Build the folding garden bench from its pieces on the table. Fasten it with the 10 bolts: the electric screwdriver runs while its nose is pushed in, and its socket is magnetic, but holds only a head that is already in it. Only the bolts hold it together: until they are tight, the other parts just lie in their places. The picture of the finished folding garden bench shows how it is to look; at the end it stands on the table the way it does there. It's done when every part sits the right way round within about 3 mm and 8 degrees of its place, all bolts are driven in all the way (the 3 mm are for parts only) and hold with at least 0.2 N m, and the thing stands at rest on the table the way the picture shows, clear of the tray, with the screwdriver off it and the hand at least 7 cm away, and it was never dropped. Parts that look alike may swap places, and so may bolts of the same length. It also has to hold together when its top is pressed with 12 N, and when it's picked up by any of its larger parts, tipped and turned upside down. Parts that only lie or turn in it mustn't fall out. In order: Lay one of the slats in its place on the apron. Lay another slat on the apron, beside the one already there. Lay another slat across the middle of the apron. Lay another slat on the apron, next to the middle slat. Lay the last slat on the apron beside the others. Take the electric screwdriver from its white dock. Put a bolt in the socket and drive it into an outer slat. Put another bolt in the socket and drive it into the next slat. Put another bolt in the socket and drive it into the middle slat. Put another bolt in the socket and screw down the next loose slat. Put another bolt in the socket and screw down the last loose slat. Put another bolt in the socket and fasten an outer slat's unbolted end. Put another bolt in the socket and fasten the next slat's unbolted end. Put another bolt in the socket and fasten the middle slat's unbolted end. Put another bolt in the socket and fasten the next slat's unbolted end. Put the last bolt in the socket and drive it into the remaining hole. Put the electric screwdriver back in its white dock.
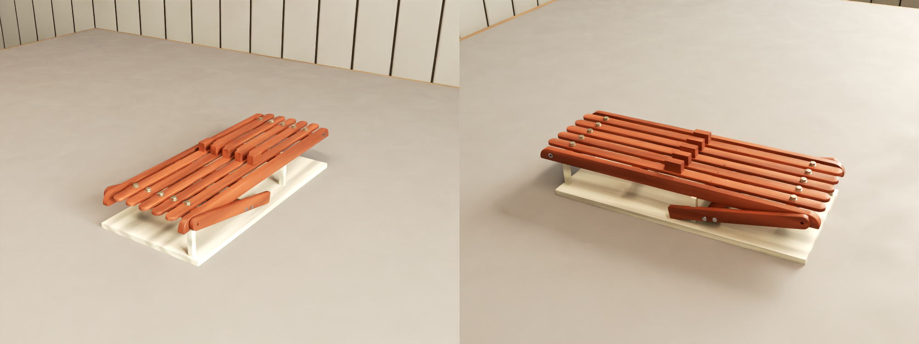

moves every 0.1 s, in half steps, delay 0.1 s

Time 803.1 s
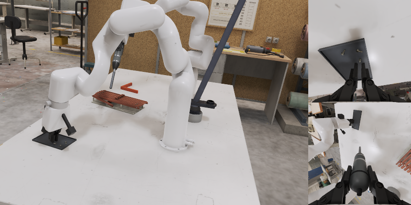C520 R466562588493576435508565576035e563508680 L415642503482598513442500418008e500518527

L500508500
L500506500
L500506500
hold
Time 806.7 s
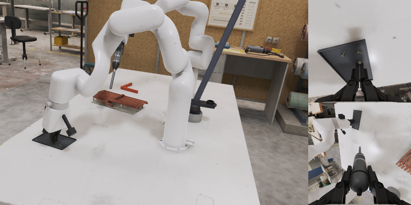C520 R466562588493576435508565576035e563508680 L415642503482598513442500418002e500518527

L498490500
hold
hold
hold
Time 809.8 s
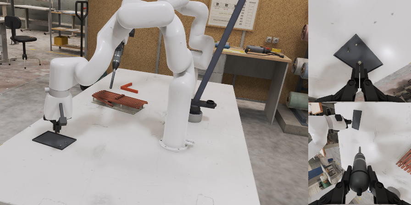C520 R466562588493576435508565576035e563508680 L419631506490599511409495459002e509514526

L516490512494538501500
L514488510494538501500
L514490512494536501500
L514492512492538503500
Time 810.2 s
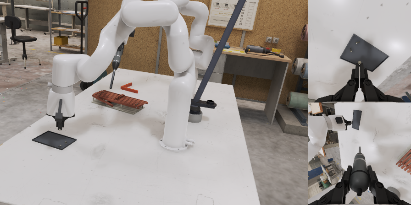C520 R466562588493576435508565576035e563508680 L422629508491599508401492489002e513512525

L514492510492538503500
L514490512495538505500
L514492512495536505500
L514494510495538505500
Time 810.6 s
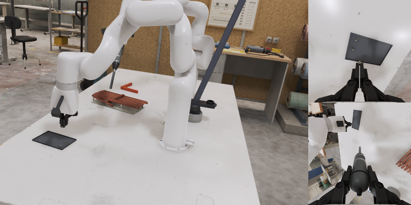C520 R466562588493576435508565576035e563508680 L425627511490599506402489517002e517510525

L514492512495538505500
L516492512497536505500
L516494514497536505500
L514494512497536505500
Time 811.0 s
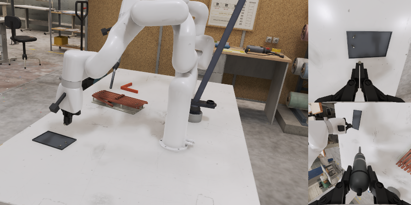C520 R466562588493576435508565576035e563508680 L428626514488599506411487544002e522509524

L514492512497538506500
L514492510497538506500
L516494512497538506500
L514494512497536506500
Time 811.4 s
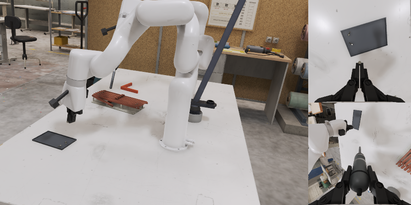C520 R466562588493576435508565576035e563508680 L431624516486599507425485565002e527508522

L512494515499536506500
L514494514499536506500
L514494514499538508500
L514496512501538508500
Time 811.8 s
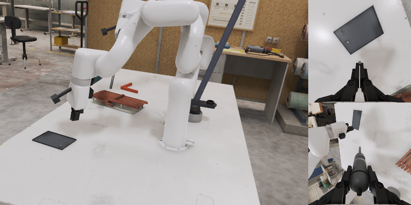C520 R466562588493576435508565576035e563508680 L434623519483598510446482582002e531507521

L514494512501538506500
L516494514501538506500
L516494516501538508500
L516496512503536506500
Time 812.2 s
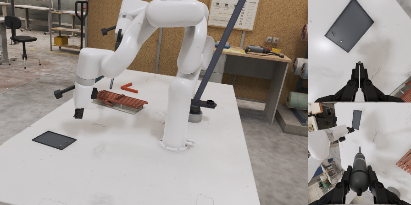C520 R466562588493576435508565576035e563508680 L437622522482597516472480594002e536507520

L514494512503536506500
L514494514503538506500
L514494514503538508500
L514494514503538508500
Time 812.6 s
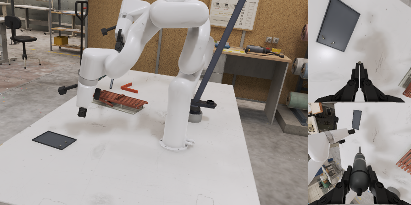C520 R466562588493576435508565576035e563508680 L440621525482596523500477597002e539507518

L516494514505536505500e512502484
L516494514505538505500
L514496514505538505500
L514494516505538503500
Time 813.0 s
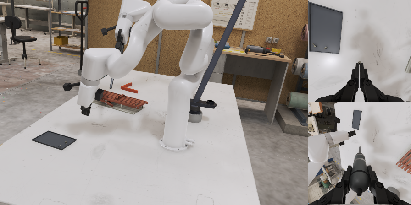C520 R466562588493576435508565576035e563508680 L443620528485594530528475593002e541508515

L514492512506536503500
L514492514506538503500
L516494514506538503500
L514494516506538503500
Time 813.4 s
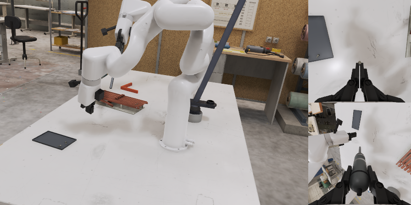C520 R466562588493576435508565576035e563508680 L447618531493592538555472578002e542508514

L514494512506536503500
L516494514506538503500
L514494514506538501500
L514492514508538501500
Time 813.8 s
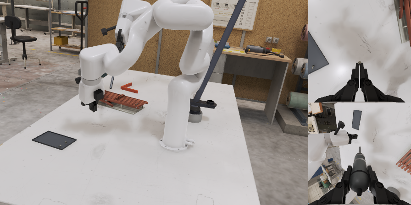C520 R466562588493576435508565576035e563508680 L450617534503590543575470559002e540508514

L516492516508536499500
L514492512508536501500
L514494516506538499500
L514492514508538499500
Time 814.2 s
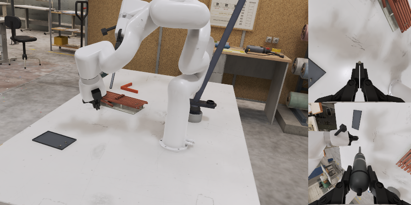C520 R466562588493576435508565576035e563508680 L452615537513588545587468538002e537508515

L514492514508538499500
L514492512508538497500
L514492514506538497500
L514492514506538497500
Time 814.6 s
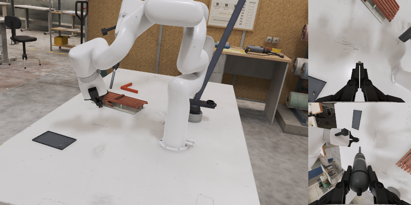C520 R466562588493576435508565576035e563508680 L456614540526586544593466511002e532508519

L512492515508538497500
L512490515507538495500
L512490515505538495500
L510488515505538495500
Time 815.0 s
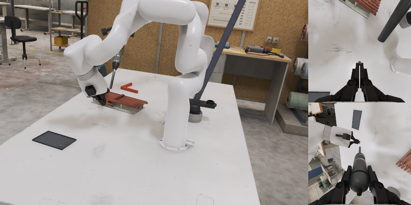C520 R466562588493576435508565576035e563508680 L458611543541583538591464480002e527508523

L510488513505536495500
L508486513505536495500
L506484513503532495500
L506484513503526495500
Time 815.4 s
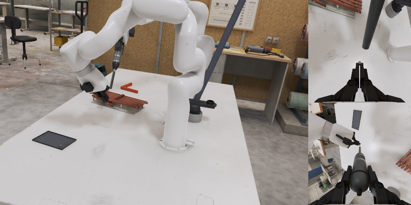C520 R466562588493576435508565576035e563508680 L460608546552580529582462457002e522509527

L504486512501516496500
L501490510500508498500
L501492508
hold
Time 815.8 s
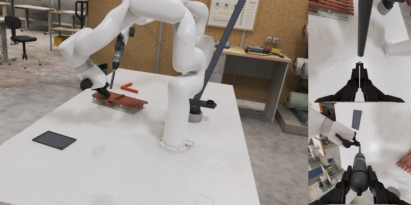C520 R466562588493576435508565576035e563508680 L461606548555579526579462452002e521509528

hold
L500500500
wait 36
L500496502502502500500
L501490510502506498500
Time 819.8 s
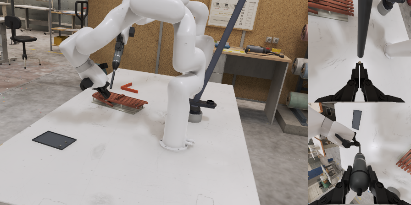C520 R466562588493576435508565576035e563508680 L461605548555579527579462451002e522509528

L500484514501508496500
L498484516501510496500
L500488512501508496500
L499488510502506498500
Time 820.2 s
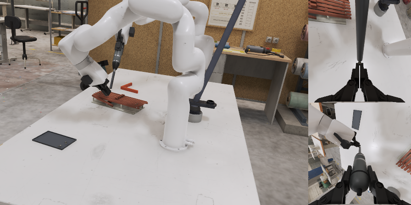C520 R466562588493576435508565576035e563508680 L460603551558578524575460447002e520510530

L499492506
L499492504
L503496504
hold
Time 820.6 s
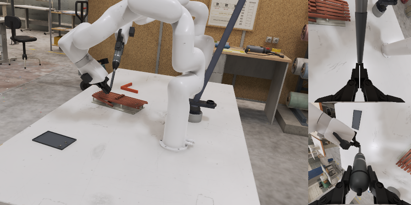C520 R466562589493576435508565576035e563508680 L460601552559578524574460446002e520510530

hold
L500498502
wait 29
L502500502
L502502502
L502502502
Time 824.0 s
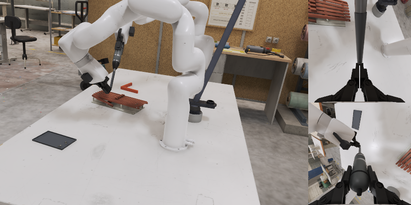C520 R466562588493576435508565576035e563508680 L461602552559577524574460446002e520510530

hold
hold
L500498498
L498498500
L498498500
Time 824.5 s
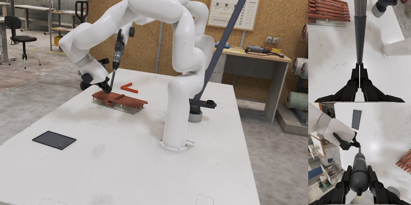C520 R467562588493576435508565576035e563508680 L461601552559577524574460446002e520510530

L500498502
hold
hold
hold
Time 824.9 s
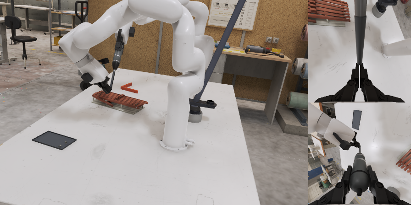C520 R466562588493576435508565576035e563508680 L461601552559577524574460446002e520510530

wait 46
L500500500500500500514
L500500500500500500504
R500496500 L500502500
R501492504 L500506498
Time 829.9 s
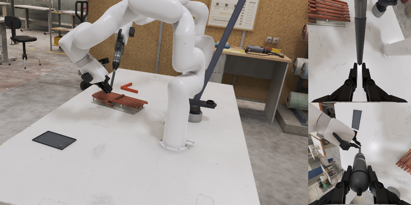C520 R467563588493576435508565576035e563508680 L461601552559578524574461446017e520510530

R508486503502500500500 L498516500
R520482501506500499500 L497528508
R543480492514500498500 L496536529500502500510
R567484487524500497500 L493538555
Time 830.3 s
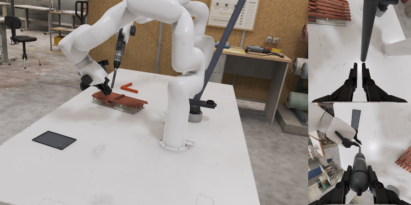C520 R470560588493578438509562578035e565507682 L460606554559577524574460446010e518511532

R585496488530500496500 L491534580e477514541
R591510500534500497500 L493526596500504500500
R590524520536500495500 L492518608505504503500
R576532542536498495500e517500524 L495512610509502505500
